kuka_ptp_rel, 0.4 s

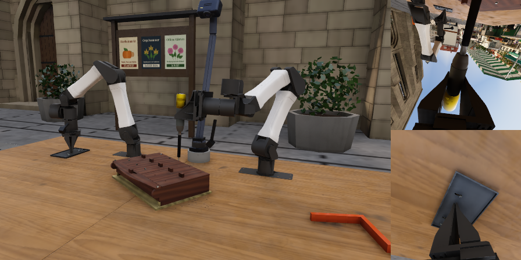R joints -77 12 115 53 90 65, 162 -574 19, 0 0 -100, 62 -79 1, 2. L joints 33 -31 151 -34 38 0, 245 20 228, 8 -100 4, 100 8 4, 29. Camera 1119 433 368, -91 -37 -19, -38 93 1

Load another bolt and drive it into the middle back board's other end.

R: PTP_REL {A1 -0.01, A2 0.80, A3 0.01, A4 0.16, A5 0.07, A6 0.00}
R: GRIP(17.0)
L: GRIP(24.3)
